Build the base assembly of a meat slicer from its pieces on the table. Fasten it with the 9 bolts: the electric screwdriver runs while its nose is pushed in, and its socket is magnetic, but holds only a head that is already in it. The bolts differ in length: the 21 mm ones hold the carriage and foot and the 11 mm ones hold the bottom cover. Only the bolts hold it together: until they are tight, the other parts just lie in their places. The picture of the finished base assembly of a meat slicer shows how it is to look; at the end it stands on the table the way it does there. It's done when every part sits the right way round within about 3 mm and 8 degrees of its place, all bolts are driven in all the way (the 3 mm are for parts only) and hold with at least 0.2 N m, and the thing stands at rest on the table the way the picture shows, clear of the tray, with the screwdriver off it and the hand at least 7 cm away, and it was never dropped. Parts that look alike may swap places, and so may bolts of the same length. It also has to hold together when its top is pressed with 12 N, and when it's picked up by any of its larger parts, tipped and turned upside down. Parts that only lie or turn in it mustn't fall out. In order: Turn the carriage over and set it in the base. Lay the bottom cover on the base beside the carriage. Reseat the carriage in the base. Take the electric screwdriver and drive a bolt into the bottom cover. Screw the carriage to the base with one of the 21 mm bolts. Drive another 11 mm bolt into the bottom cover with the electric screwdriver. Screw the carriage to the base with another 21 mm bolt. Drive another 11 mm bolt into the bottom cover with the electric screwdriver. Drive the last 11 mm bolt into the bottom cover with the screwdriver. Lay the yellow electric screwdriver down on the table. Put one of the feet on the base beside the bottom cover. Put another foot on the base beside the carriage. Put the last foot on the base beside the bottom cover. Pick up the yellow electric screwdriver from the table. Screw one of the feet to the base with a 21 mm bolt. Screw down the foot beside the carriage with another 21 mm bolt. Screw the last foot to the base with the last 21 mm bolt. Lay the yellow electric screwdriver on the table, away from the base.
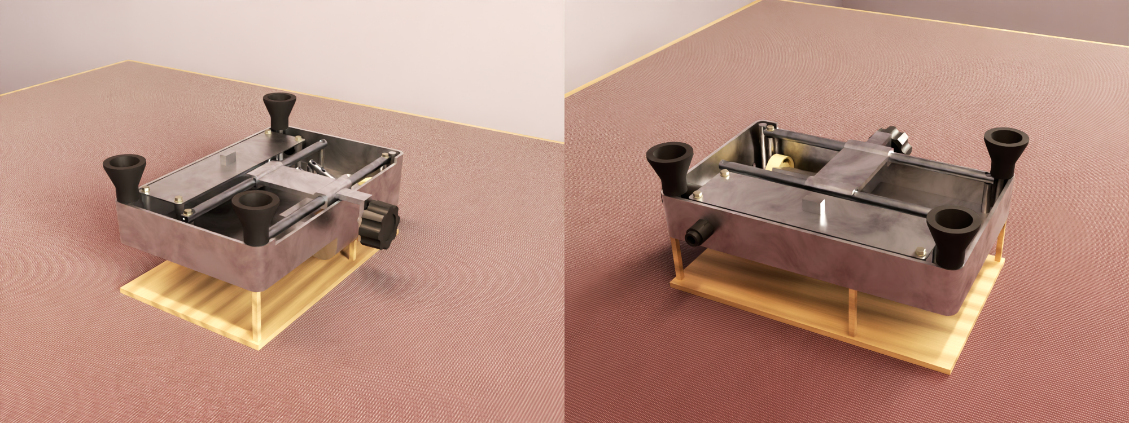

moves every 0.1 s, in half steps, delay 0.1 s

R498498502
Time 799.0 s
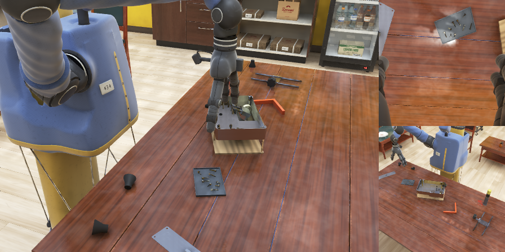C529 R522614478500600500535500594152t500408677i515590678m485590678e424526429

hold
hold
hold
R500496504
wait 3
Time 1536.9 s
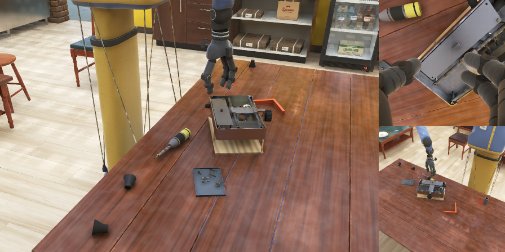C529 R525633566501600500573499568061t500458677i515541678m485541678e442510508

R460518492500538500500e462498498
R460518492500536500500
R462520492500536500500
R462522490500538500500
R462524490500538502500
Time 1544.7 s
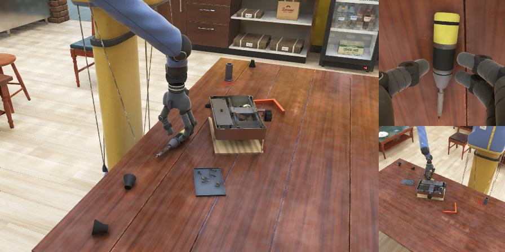C529 R488678555499600500586500449043t500467675i515533677m485533677e418520510

R500526502
R498516502
hold
hold
hold
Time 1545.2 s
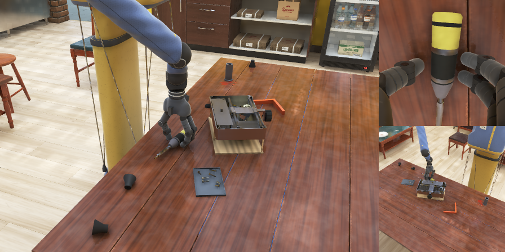C529 R488683555500600500586500449052t500462676i515537678m485536678e421523510

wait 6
Rt500502500i500497500m500498500
R502498502t500503500
R502498500t500509499i500493499m500493499
R502498500t500514496i500488497m500488497
Rt500500501i500499500m500499500
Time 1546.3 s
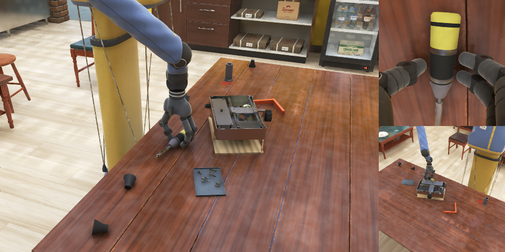C529 R489683555500600500586500449042t500467676i515533678m485533678e421523510

Ri500503501
Rt500492502i500506501m500506501
Rm500503501
Rt500499500i500501500
hold
hold
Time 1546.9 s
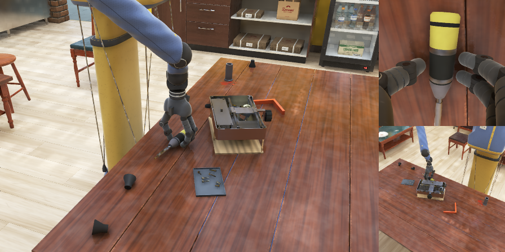C529 R489683554500600500586500449046t500465677i515534678m485534678e421523510

hold
Rt500501500i500499500m500499500
Rt500506500i500495500m500495500
hold
Rt500506500i500495500m500495500
Rt500506500i500495500m500495500
Rt500501500i500495500m500495500
Ri500499500m500495500
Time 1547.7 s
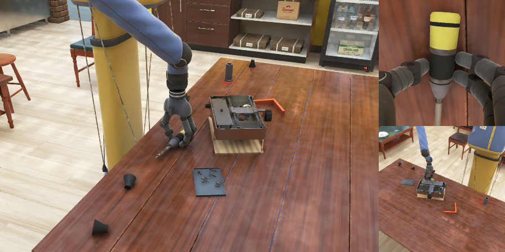C529 R489683555500600500586500449035t500471677i515528678m485528678e421523510

Rt500507498i500497499m500496499
Rt500516495i500491497m500491497
Rt500523491i500485495m500486494
Rt500523491i500484495m500484494
Ri500483495m500483495
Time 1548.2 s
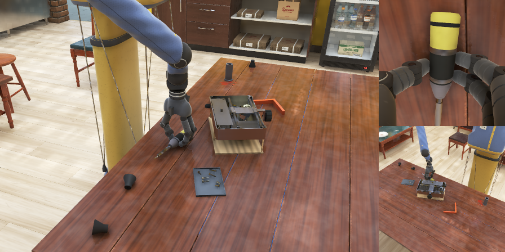C529 R489683555500600500586500449031t500473677i515527678m485527678e421523510

Rm500483494
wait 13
Rt500521492
hold
hold
hold
Ri500483494
hold
hold
hold
hold
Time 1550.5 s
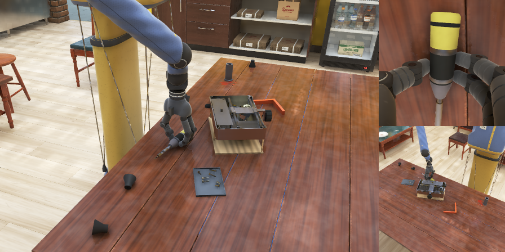C529 R489684555500600500586500449030t500473676i515527678m485526678e421523510

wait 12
Rm500483494
hold
hold
hold
hold
hold
hold
hold
hold
hold
hold
R498484502t500521493
R498460502
R496440504502504496500
R492430510508508494500
